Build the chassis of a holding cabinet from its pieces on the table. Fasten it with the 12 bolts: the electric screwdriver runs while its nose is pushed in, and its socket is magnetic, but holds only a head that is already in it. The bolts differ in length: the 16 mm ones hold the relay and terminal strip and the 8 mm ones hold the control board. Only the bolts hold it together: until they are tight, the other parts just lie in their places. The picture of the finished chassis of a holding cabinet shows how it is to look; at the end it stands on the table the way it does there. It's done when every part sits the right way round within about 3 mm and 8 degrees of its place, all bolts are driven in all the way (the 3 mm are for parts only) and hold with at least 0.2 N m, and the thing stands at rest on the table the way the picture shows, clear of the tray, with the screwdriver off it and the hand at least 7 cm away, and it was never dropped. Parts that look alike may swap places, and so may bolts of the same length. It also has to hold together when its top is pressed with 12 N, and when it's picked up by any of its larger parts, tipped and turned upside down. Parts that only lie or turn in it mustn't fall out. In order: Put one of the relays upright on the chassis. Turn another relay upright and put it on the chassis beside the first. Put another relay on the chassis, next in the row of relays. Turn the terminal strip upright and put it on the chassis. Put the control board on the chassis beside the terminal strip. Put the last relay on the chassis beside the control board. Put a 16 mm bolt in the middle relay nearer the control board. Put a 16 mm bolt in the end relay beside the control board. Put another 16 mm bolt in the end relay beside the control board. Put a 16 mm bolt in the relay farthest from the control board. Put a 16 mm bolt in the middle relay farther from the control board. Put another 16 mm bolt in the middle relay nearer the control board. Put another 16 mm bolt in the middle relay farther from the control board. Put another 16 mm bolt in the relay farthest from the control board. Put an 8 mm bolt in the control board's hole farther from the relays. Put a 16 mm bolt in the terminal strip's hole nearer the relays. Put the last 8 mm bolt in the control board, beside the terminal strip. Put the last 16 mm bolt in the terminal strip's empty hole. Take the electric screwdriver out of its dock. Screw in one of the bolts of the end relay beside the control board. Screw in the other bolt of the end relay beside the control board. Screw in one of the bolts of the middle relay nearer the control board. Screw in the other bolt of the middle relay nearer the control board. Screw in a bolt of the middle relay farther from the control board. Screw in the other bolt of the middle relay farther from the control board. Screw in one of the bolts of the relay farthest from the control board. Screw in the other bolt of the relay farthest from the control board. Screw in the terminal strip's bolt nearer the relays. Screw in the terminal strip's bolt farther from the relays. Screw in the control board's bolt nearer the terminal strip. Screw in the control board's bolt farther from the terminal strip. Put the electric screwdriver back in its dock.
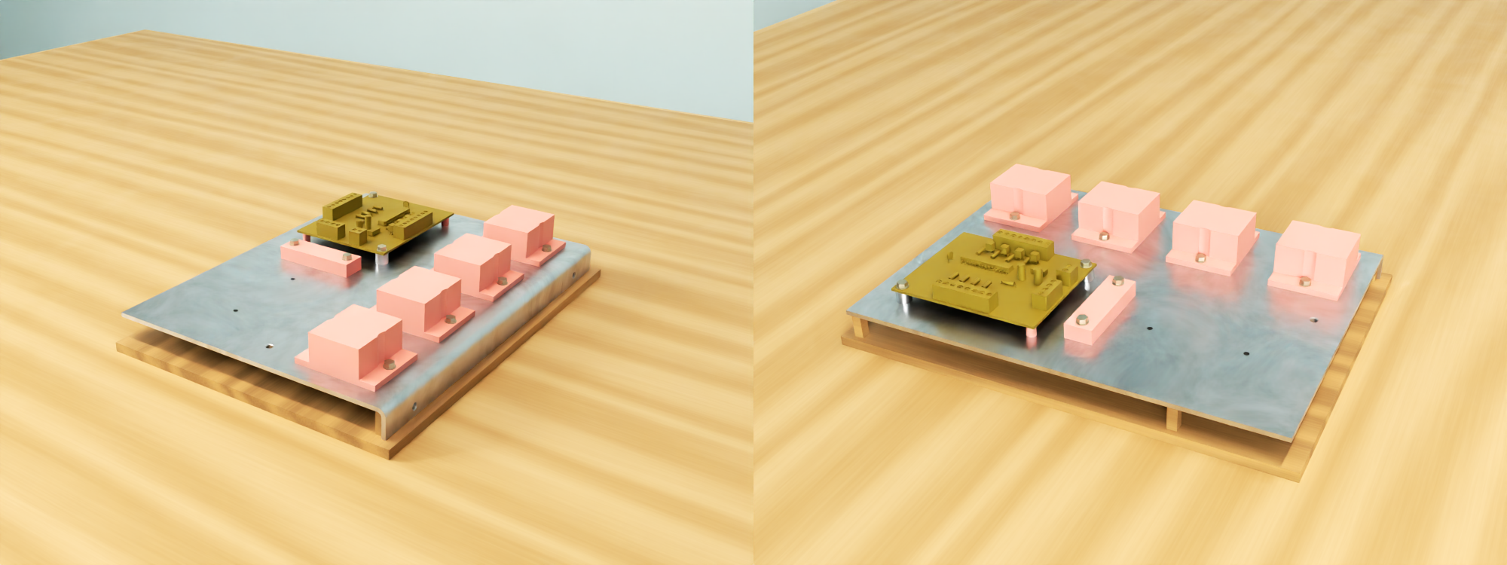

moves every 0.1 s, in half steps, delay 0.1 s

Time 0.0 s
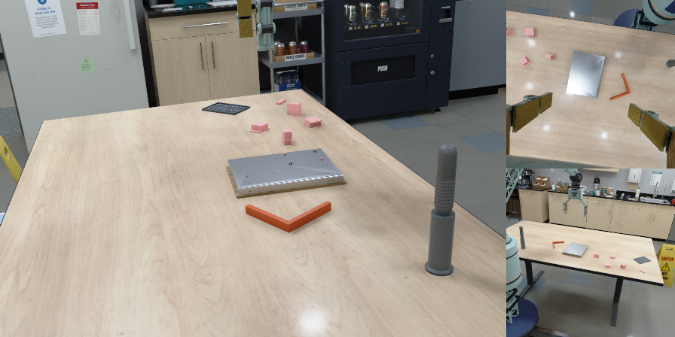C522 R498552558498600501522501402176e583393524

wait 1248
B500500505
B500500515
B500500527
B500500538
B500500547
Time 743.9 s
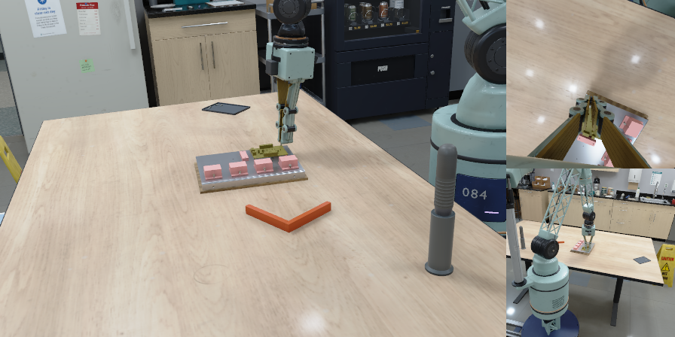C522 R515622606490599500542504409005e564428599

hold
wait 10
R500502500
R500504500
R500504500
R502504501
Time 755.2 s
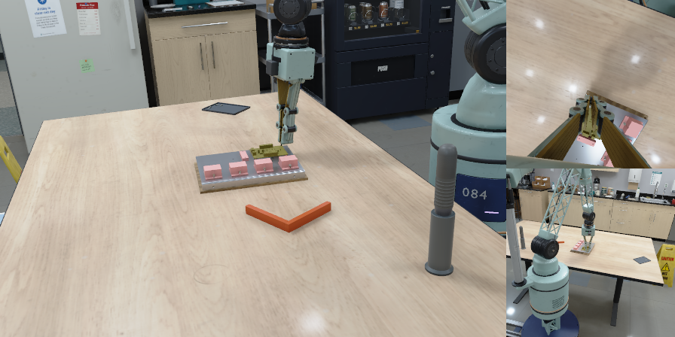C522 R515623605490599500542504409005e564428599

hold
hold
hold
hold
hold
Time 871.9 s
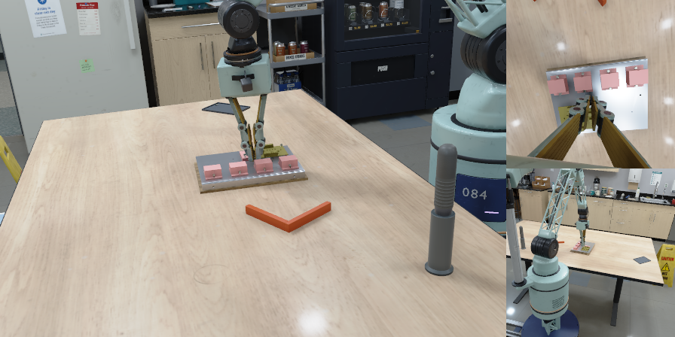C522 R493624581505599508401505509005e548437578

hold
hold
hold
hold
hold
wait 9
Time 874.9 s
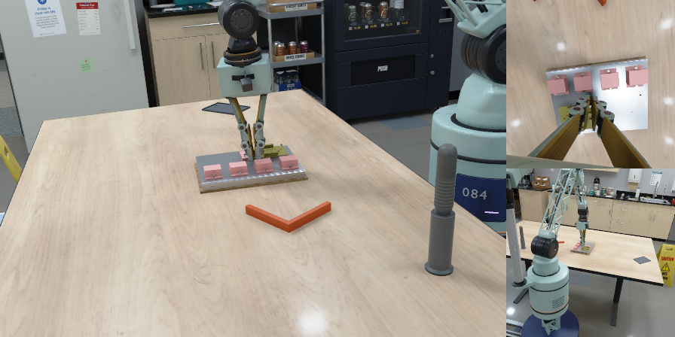C522 R493624581505599508401505509005e548437578

hold
hold
hold
hold
hold
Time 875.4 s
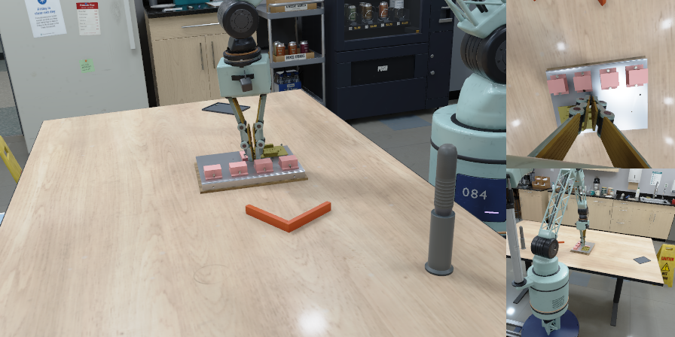C522 R493624581505599508401505509005e548437578

hold
hold
hold
hold
hold
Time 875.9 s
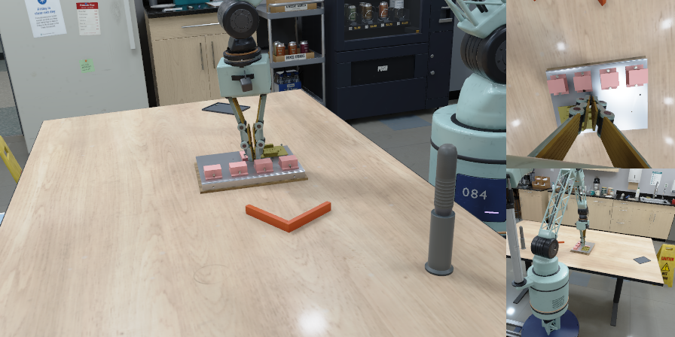C522 R493624581505599508401505509005e548437578

hold
hold
hold
hold
hold
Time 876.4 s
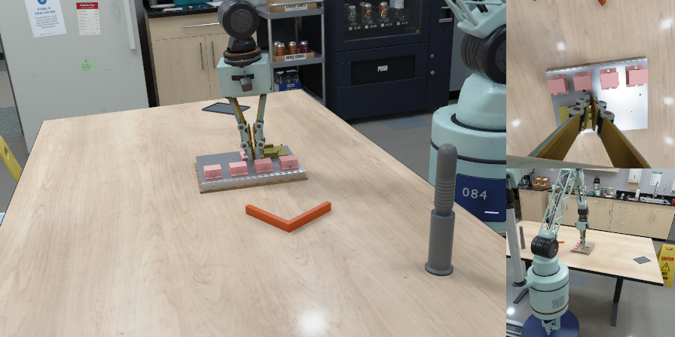C522 R493624581505599508401505509005e548437578

hold
hold
hold
hold
hold
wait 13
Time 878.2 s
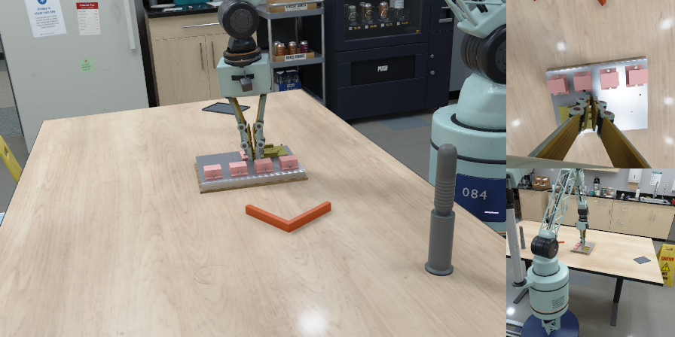C522 R493624581505599508401505509005e548437578

hold
hold
hold
hold
hold
hold
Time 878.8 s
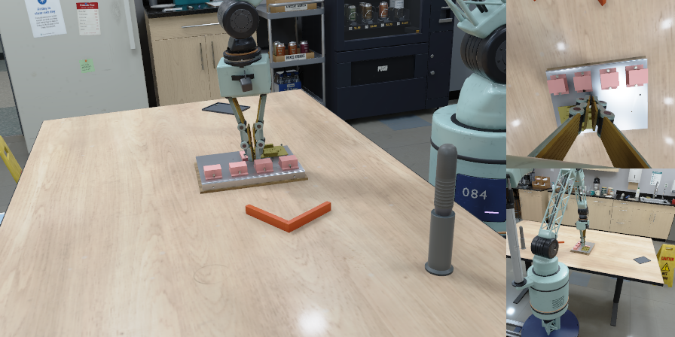C522 R493624581505599508401505509005e548437578

hold
hold
hold
hold
hold
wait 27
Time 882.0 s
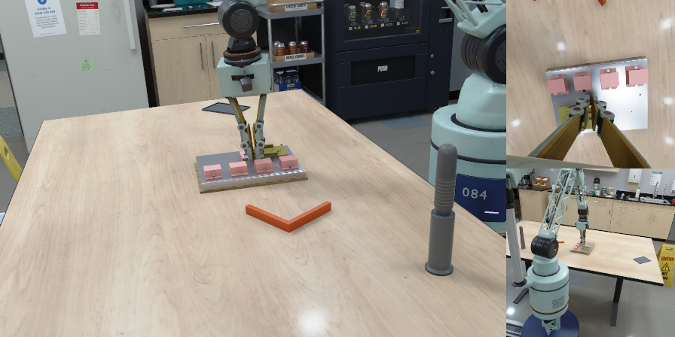C522 R493624581505599508401505509005e548437578

hold
hold
hold
hold
hold
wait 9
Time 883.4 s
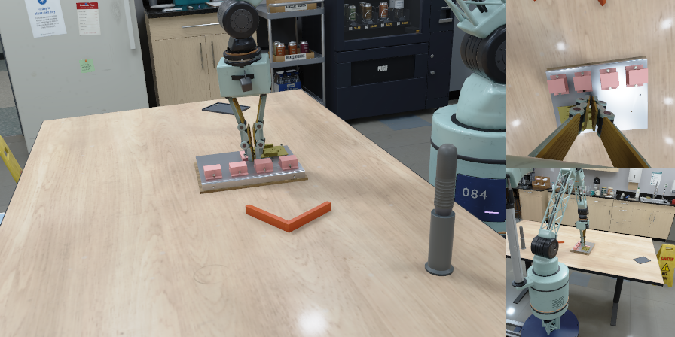C522 R493624581505599508401505509005e548437578

hold
hold
hold
hold
hold
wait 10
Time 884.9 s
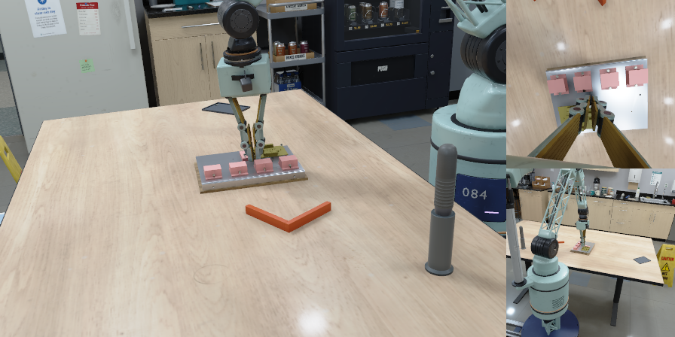C522 R493624581505599508401505509005e548437578

hold
hold
hold
hold
hold
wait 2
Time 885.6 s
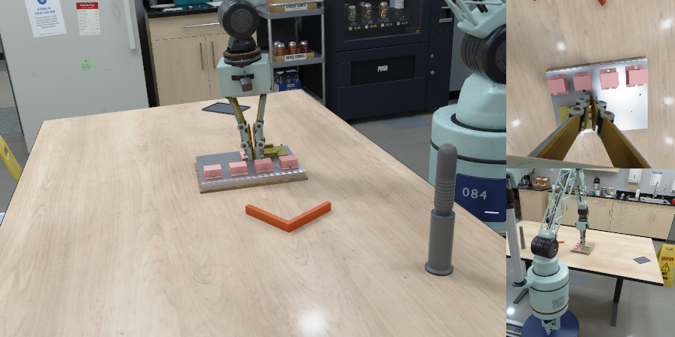C522 R493624581505599508401505509005e548437578

hold
hold
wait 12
R500500500500502500514
R500500500500502500506
R500500500500500500500
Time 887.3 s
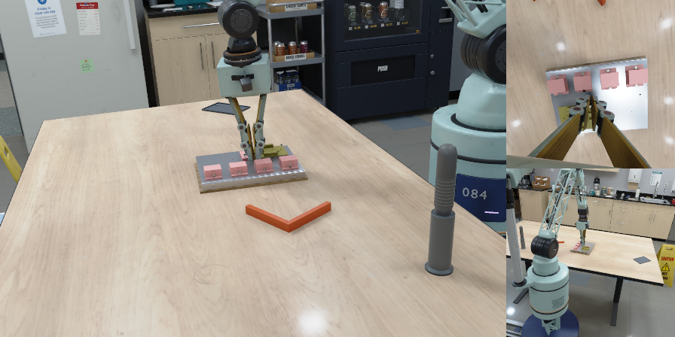C522 R493624581506599508401505510010e548437578

hold
hold
R499492497
R499482497
R496464502499498502500
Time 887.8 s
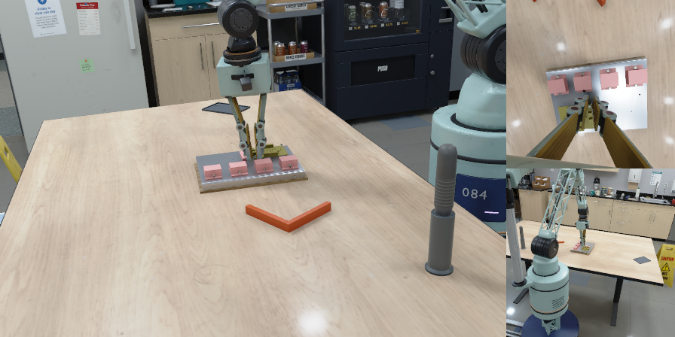C522 R493623581506599508401505510012e549437578

R495450511497492501500
R492452531493482500500
R486468552487472499500
R483486568485466498500
R485490573483464497500
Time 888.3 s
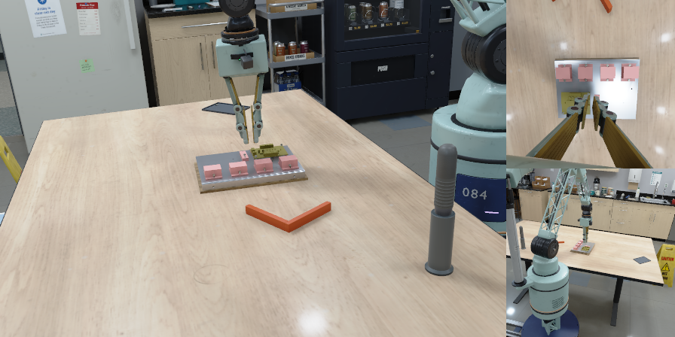C522 R490613589504600503400504495012e556432584

R485490573485464498500
R483490575485464498500
R484492570486464496500
R482492569486464496500
R482494569487464494500
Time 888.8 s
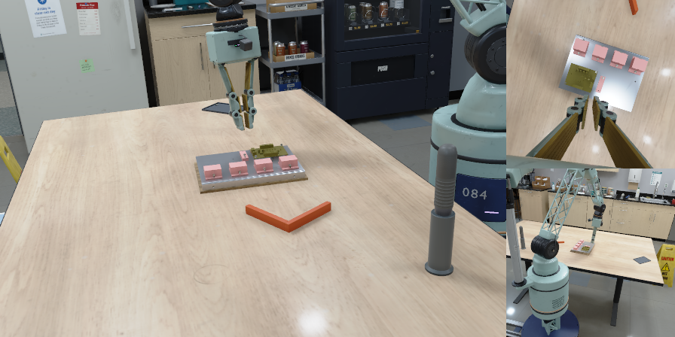C522 R486611607508599491407504462012e554434600

R483492572486464491500
R483494572486464491500
R484496570489464491500
R483496568489464491500
R481500568490464489500
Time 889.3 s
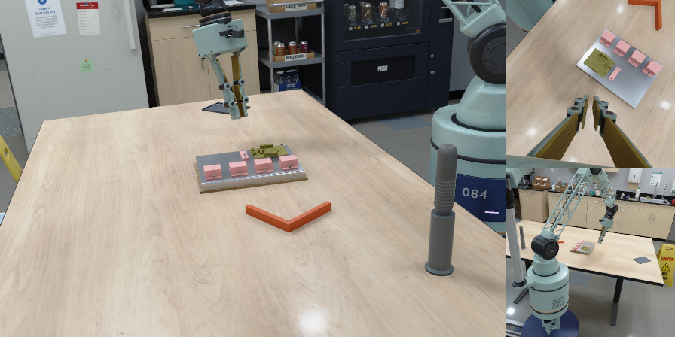C522 R482608625519597483425503434012e546442614

R481500571491464487500
R481502568491464487500
R481502568492464486500
R482500569495464485500
R483502568495464485500
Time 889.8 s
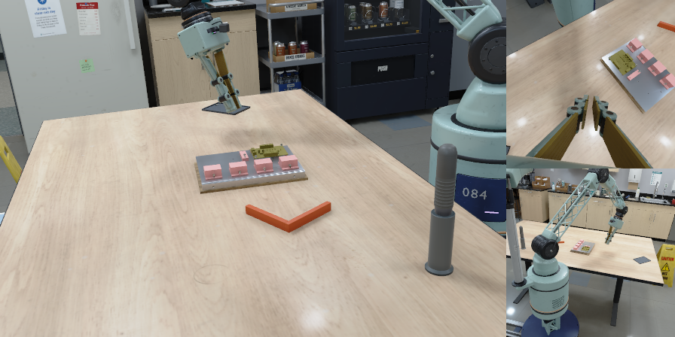C522 R477608644536592483452502412012e533457627

R483502568495462485500
R483504568496462483500
R482504566499462483500
R483506565501462484500
R483508565501462484503
